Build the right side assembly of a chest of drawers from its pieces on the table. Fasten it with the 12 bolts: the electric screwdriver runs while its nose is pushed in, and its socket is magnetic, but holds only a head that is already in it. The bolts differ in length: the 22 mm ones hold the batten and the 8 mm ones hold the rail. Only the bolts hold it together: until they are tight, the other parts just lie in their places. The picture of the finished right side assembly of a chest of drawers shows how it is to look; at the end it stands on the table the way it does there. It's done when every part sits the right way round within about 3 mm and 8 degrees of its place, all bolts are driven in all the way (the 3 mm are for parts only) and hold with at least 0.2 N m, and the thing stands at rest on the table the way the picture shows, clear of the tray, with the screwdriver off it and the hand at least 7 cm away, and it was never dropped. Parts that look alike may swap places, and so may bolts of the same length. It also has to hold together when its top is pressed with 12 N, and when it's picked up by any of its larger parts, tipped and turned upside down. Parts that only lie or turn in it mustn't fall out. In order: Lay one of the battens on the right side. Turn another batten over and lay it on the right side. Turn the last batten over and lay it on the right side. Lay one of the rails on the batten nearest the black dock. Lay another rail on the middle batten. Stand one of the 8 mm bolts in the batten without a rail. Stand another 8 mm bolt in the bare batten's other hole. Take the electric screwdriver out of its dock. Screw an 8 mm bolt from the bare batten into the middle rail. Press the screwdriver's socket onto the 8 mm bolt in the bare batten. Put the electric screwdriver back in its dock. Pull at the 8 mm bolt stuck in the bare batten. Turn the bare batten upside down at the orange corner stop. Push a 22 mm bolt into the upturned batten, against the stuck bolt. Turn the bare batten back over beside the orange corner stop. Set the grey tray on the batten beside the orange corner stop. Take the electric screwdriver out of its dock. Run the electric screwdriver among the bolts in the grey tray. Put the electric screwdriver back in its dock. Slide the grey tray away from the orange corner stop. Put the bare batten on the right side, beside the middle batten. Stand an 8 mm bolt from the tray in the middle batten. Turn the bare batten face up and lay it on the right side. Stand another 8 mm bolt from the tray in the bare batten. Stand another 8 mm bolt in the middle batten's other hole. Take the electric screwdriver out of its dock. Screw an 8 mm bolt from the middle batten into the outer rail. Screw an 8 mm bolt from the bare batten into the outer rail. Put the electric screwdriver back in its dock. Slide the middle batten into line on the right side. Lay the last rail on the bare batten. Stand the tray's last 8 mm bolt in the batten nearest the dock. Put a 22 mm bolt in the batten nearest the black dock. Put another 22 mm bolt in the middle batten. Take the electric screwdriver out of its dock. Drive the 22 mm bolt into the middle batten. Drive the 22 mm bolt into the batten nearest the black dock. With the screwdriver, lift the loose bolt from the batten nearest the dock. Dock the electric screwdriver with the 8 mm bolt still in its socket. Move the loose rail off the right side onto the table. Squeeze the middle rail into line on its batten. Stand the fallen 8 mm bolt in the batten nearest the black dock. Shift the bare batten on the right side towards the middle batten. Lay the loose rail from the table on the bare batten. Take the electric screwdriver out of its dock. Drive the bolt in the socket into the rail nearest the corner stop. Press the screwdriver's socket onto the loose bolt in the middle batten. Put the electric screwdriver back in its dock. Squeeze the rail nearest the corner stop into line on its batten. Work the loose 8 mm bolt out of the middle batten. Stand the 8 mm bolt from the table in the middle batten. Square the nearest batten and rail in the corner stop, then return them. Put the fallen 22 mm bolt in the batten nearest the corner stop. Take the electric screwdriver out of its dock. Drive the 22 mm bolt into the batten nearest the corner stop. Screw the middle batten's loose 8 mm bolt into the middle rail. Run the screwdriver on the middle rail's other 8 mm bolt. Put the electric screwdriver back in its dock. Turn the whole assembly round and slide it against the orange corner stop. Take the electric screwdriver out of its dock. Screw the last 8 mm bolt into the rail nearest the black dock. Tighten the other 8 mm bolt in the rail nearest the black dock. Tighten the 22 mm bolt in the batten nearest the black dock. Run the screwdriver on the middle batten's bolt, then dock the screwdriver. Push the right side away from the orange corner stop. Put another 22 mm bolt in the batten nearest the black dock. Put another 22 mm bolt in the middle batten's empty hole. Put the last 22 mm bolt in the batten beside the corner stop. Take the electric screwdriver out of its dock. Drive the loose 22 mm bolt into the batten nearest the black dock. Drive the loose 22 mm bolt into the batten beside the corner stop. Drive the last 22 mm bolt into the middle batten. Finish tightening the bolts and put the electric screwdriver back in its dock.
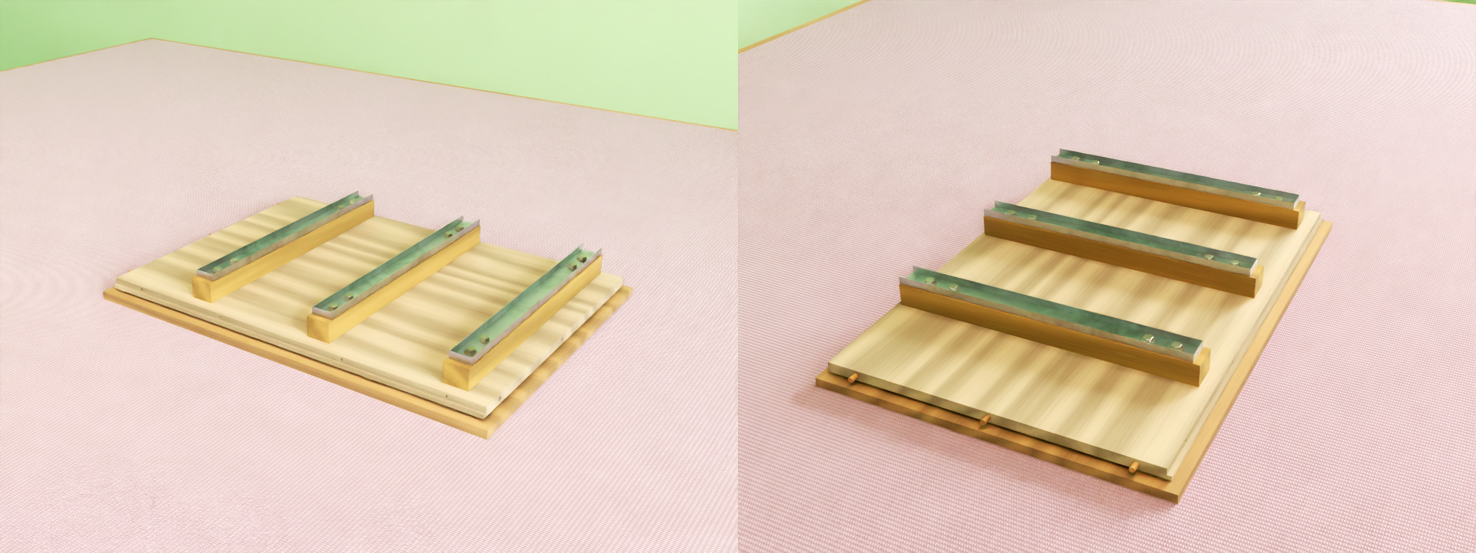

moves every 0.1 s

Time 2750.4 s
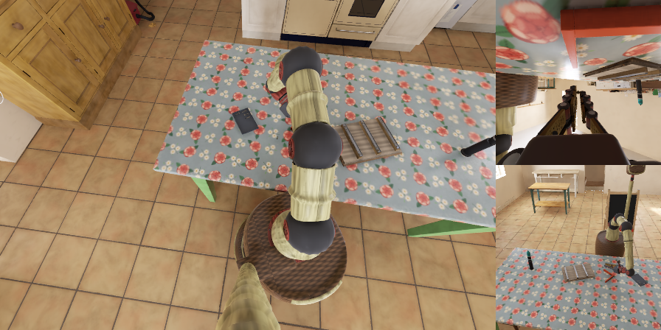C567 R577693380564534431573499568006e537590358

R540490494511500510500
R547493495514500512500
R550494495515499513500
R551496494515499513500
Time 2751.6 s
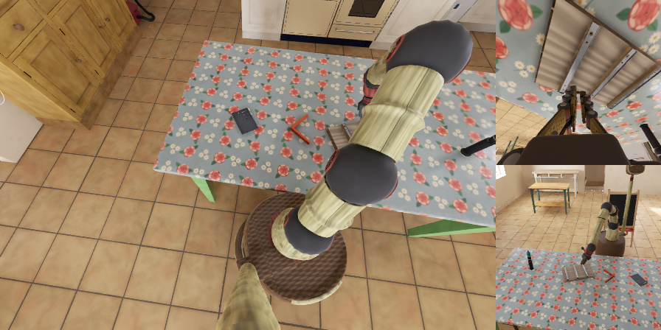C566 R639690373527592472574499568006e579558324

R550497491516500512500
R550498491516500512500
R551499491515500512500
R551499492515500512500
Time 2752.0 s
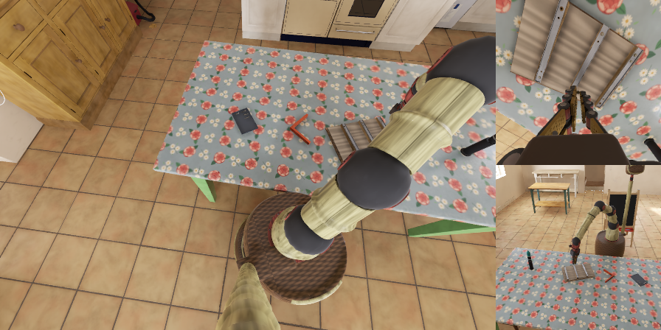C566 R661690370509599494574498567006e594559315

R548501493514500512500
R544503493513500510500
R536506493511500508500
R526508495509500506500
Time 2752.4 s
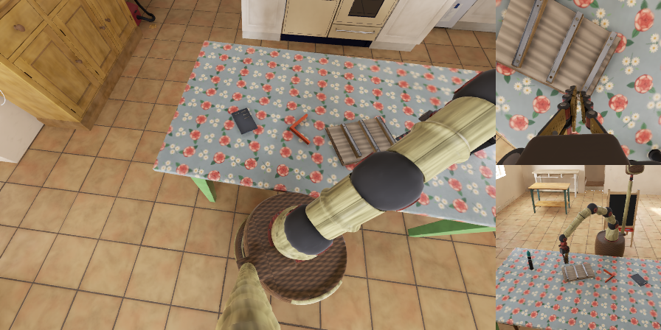C566 R678691368495599510574497567006e610567310

R515511497505500504500
R506511498502500502500
R501509499501500500500
R499506499
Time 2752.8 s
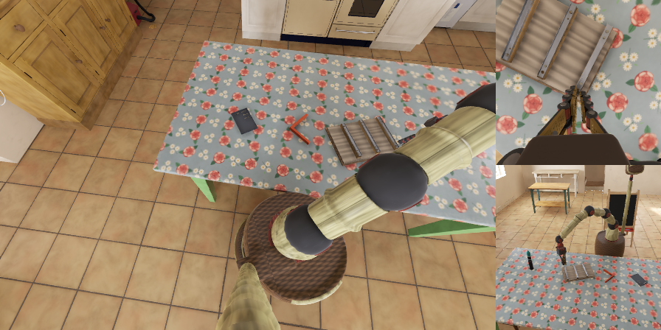C566 R684697367489598516575497567006e615573309

R499502498
R499500498
hold
R499499499
hold
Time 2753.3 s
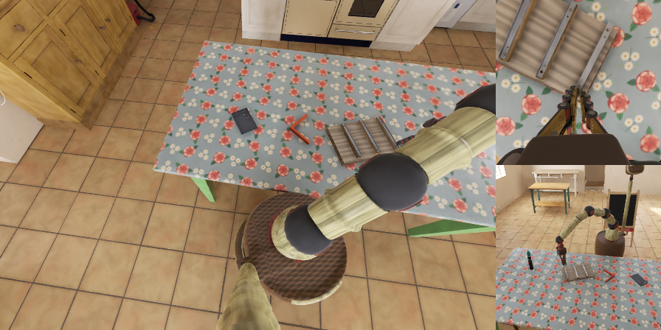C566 R684698367489598517575497567006e616573309

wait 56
R500499499
R500501499
R500502498
R500502498
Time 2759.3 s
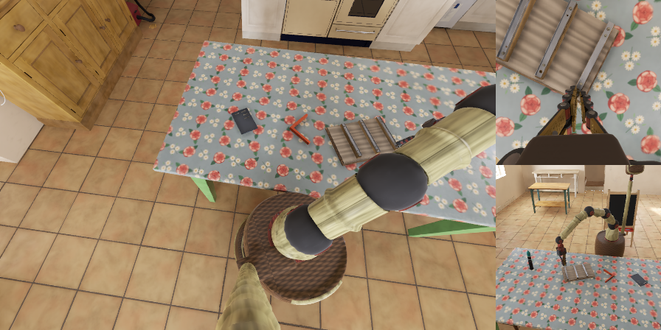C566 R684699367489598516574497567006e616574309

hold
R499500499
R499500499
R499501499
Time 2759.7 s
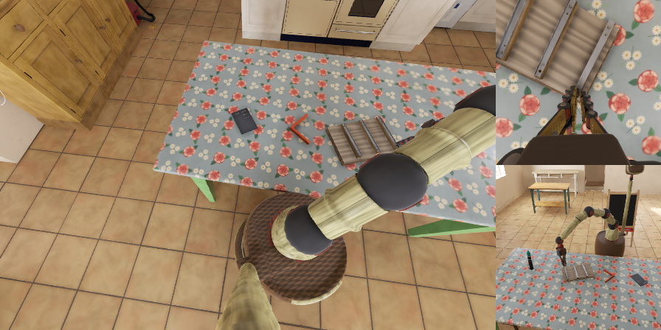C566 R684700367489598517575497567006e616575309

hold
R499498499
hold
hold
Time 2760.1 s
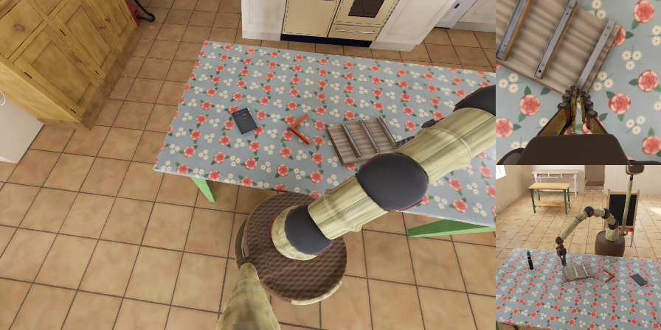C566 R684700367489598517575497567006e616575309

hold
hold
hold
hold
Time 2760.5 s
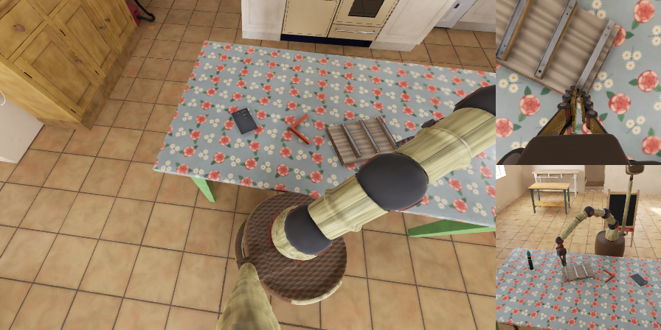C566 R684700367489598517575497567006e616575309

hold
hold
hold
hold
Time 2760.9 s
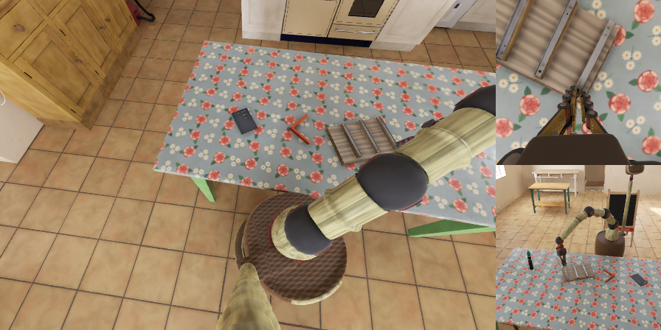C566 R684700367489598517575497567006e616575309

hold
hold
hold
hold
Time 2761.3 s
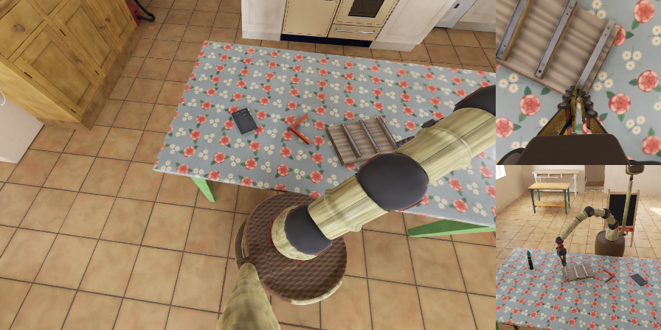C566 R684700367489598517575497567006e616575309

hold
hold
hold
hold
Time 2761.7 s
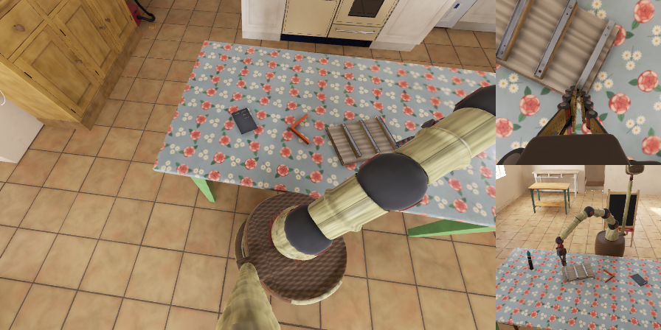C566 R684700367489598517575497567006e616575309

hold
hold
hold
hold
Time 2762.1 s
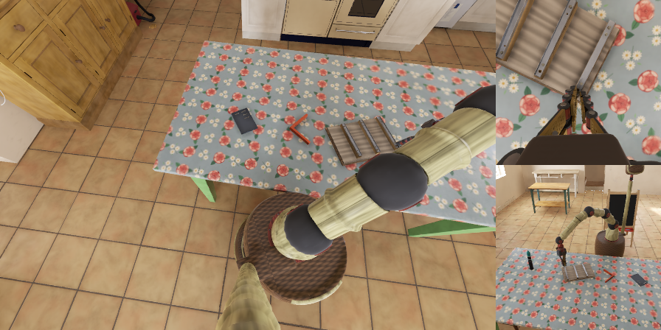C566 R684700367489598517575497567006e616575309

hold
hold
hold
hold
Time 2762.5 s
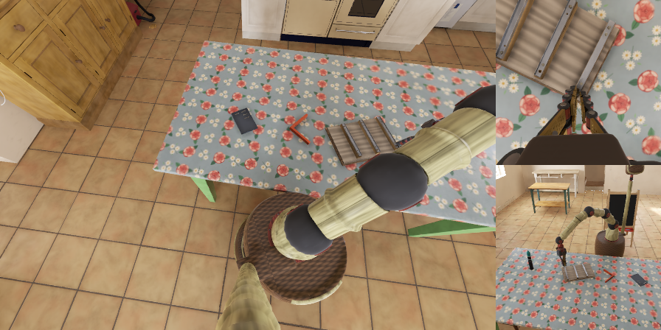C566 R684700367489598517575497567006e616575309

hold
hold
hold
hold
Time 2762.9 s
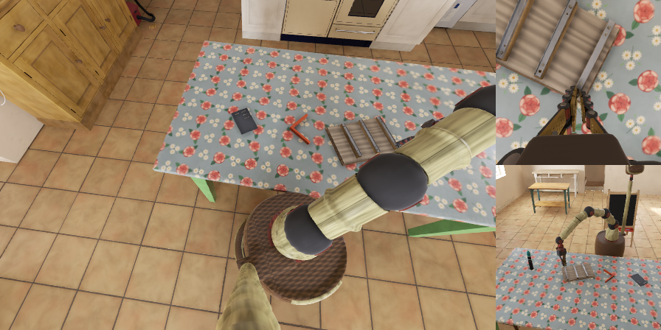C566 R684700367489598517575497567006e616575309

hold
R499499499
hold
R499500498
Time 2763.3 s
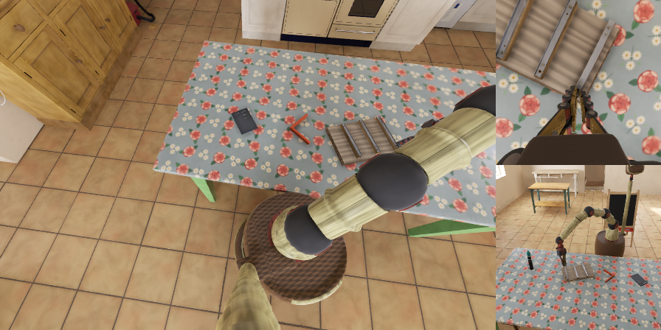C566 R684700367489598517575497567006e616575309

R499502498
R499498499
R499498499
hold
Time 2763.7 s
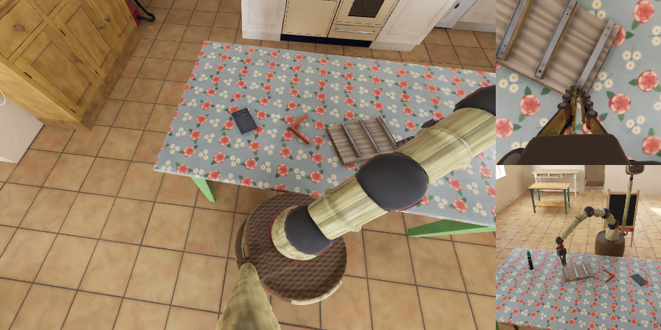C566 R684700367489598517575497567006e616575309

hold
hold
hold
hold
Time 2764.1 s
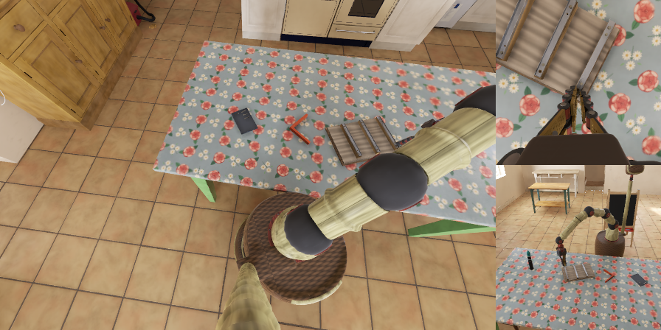C566 R684700367489598517575497567006e616574309

hold
hold
hold
hold
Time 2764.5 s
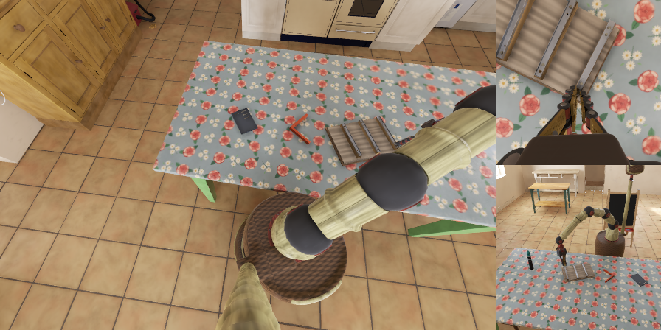C566 R684700367489598517575497567006e616574309

hold
hold
hold
hold
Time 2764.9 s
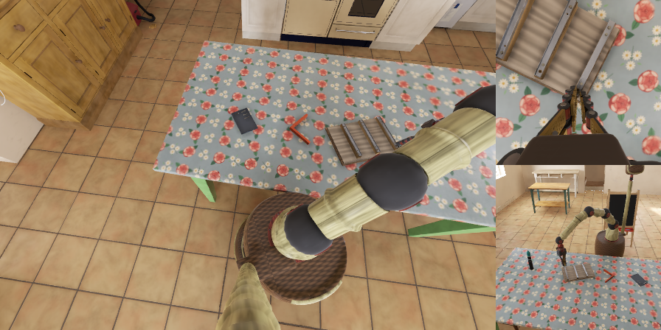C566 R684700367489598517575497567006e616574309

hold
hold
hold
hold
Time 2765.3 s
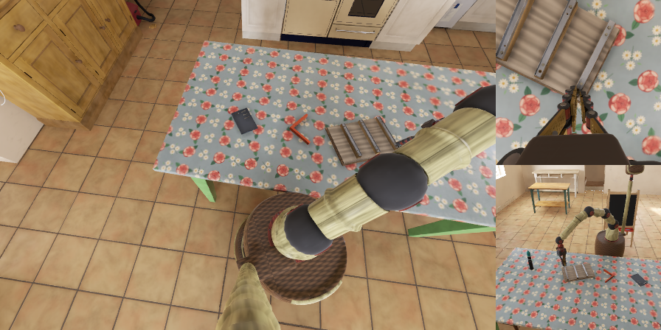C566 R684700367489598517575497567006e616574309

hold
hold
hold
hold
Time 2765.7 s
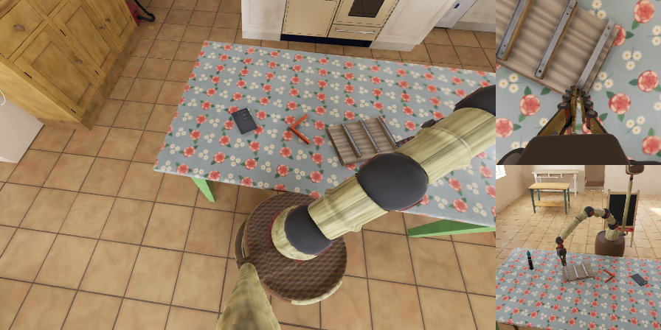C566 R684700367489598517575497567006e616574309

hold
hold
hold
hold
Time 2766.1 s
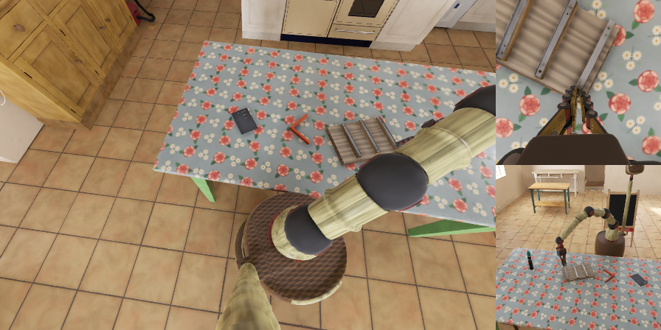C566 R684700367489598517575497567006e616574309

hold
hold
hold
R500499499
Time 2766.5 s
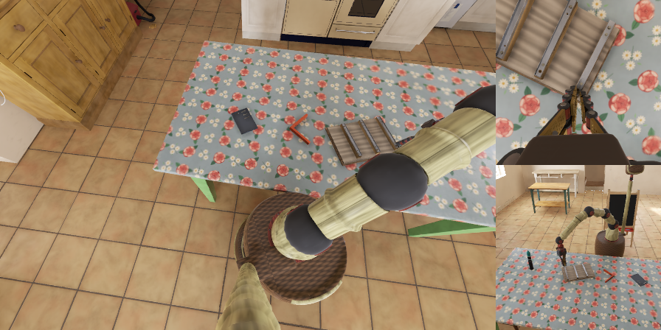C566 R684700367489598517575497567006e616574309

R500500499
R499502498
R499498499
hold
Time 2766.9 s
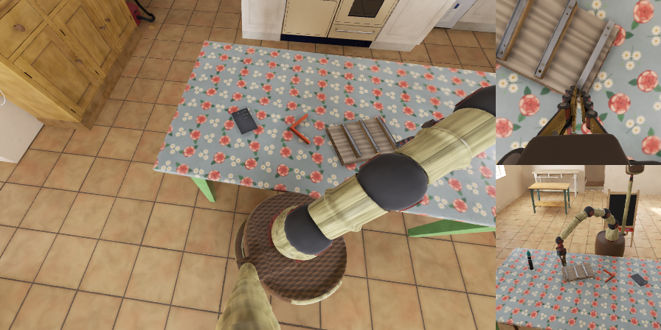C566 R684700367489598517575497567006e617575309

hold
hold
hold
hold
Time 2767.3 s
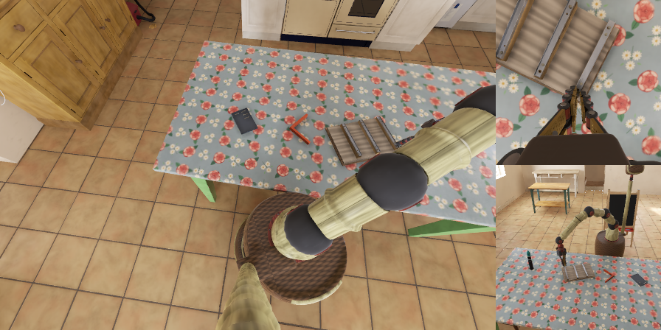C566 R684700367489598517575497567006e616575309

hold
hold
hold
hold
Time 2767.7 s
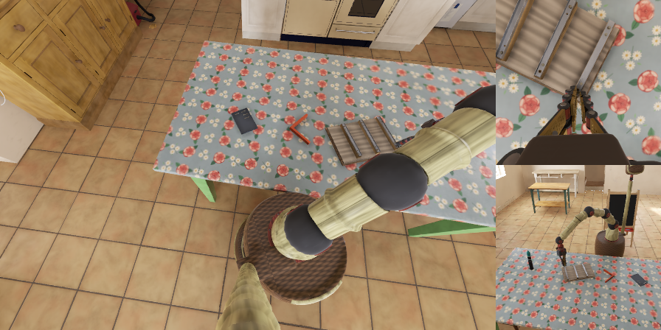C566 R684700367489598517575497567006e616575309

hold
hold
hold
hold
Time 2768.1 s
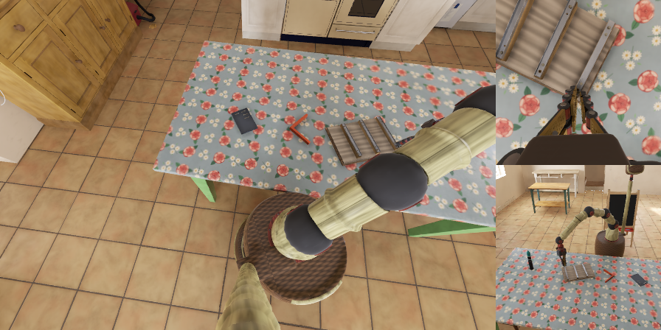C566 R684700367489598517575497567006e616575309

hold
hold
hold
hold
